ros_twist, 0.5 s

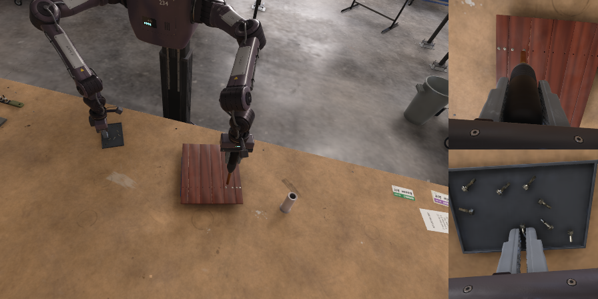R 464 -156 15, 0 0 -100, 85 52 0, 6. L 599 452 233, 0 1 -100, 26 -96 -1, 33. Base. Camera 1228 452 1038, -64 -4 -77, -21 97 12

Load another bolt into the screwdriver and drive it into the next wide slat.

right_twist: {linear: {x: 0.000, y: 0.001, z: 0.000}, angular: {x: 0.01, y: 0.00, z: 0.01}}
right_gripper: {position: 0.010}
left_twist: {linear: {x: 0.001, y: -0.001, z: 0.000}, angular: {x: 0.00, y: 0.00, z: 0.00}}
left_gripper: {position: 0.001}
cmd_vel: {linear: {x: 0.000, y: 0.000}, angular: {z: 0.000}}
